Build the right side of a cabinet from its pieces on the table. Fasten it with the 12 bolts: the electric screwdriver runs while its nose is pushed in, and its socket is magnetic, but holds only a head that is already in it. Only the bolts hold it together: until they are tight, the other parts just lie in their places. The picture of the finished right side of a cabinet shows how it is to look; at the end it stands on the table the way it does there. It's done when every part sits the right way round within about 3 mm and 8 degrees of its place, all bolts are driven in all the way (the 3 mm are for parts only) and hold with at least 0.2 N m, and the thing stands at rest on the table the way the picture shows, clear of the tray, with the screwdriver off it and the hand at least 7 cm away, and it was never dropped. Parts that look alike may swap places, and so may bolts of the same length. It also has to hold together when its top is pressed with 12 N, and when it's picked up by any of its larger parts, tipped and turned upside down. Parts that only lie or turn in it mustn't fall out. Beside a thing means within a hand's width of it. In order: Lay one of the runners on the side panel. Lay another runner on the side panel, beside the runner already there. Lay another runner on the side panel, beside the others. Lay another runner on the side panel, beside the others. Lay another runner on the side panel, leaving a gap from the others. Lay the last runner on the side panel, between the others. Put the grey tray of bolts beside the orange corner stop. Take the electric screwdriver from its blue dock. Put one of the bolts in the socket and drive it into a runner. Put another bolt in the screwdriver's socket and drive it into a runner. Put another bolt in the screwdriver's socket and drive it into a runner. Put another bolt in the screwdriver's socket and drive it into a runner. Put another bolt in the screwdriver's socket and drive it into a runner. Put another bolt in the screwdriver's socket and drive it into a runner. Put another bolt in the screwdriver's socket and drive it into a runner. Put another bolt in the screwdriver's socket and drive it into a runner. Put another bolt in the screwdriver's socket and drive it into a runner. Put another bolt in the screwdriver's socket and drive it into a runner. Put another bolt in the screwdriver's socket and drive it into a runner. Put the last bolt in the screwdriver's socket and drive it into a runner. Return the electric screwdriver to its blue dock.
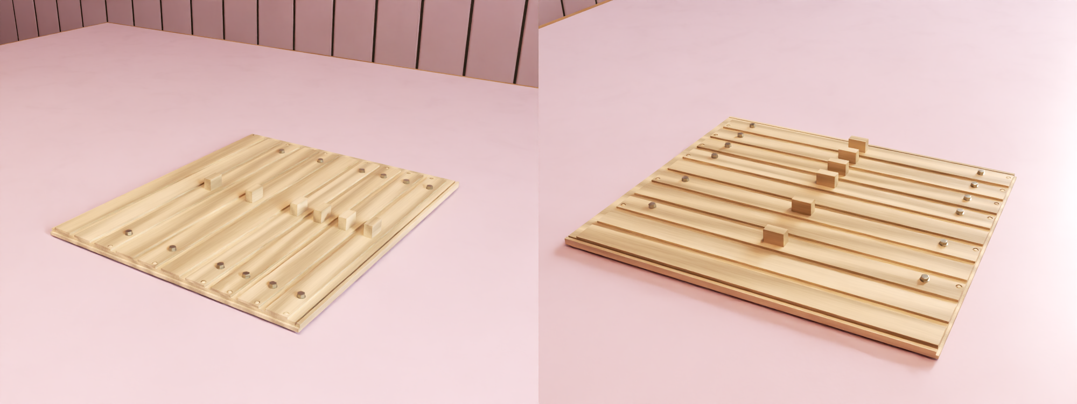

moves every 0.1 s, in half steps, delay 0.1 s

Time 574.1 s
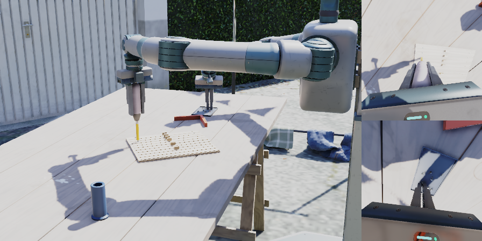C517 R535653799504595531401500515005e610580810 L456623678500600501586500551035e496554602

hold
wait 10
L501496498
R503498499 L501500498
L500504500
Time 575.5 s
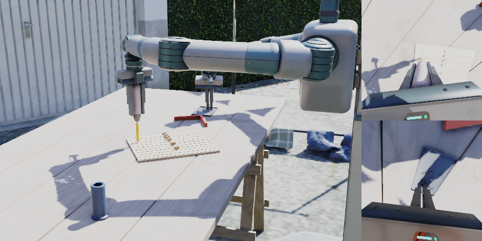C517 R535653799504595531401500515005e610580810 L456624678500600501586500551035e496554602

L499508497
L499508497
L502510496
L503510495
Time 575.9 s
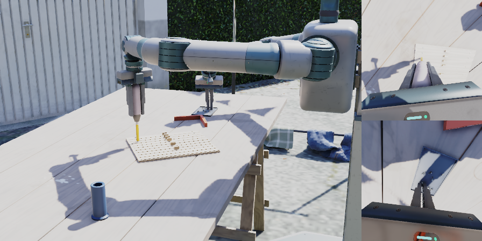C517 R535653799504595531401499515005e610580810 L456625678500600501586499551035e496554602

L504510497
R500500500500500500504
R500500500500500500504 L500508500
L498508499
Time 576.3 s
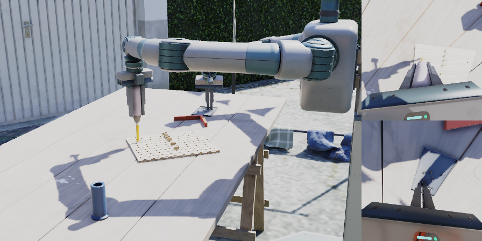C517 R535653799504595531401499515008e610580810 L456625678500600501586500551035e496555602

L499508497
hold
R501500498500500500491
hold
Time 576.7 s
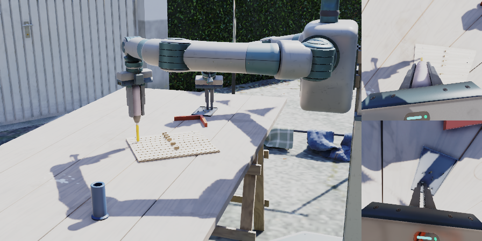C517 R535653799504595531401500515009e610580810 L456625678500600501586499551035e496555603

hold
hold
L501506498
hold
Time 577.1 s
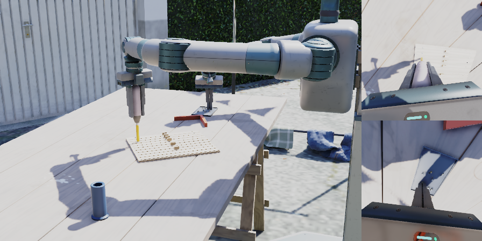C517 R535653799504595531401500515002e610580810 L456626678500600501586499551035e496555602

L501508498
hold
hold
hold
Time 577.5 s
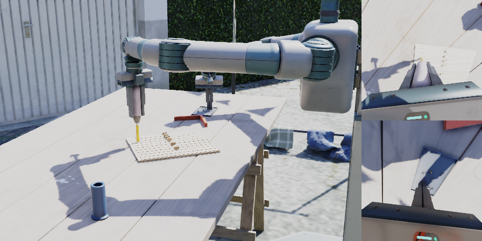C517 R535653799504595531401499515002e610580810 L456626678500600501586499551035e496555603

hold
L501508498
hold
R501498498
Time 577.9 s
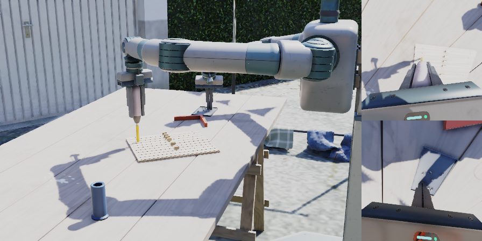C517 R535653799504595531401499515002e610580810 L456626678500600501586499551035e496555603

R501496498
R501490498
R501486498
R501482498
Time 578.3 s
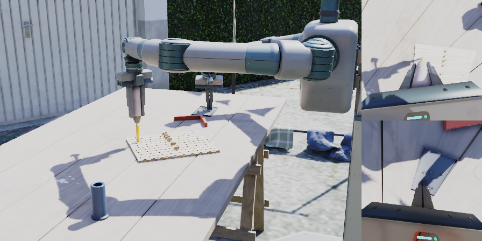C517 R535653799504595531401500515002e610580810 L456626678500600501586499551035e496555603

R501482498e495488502
R501484498 Le500500504
R501488498
R501492498
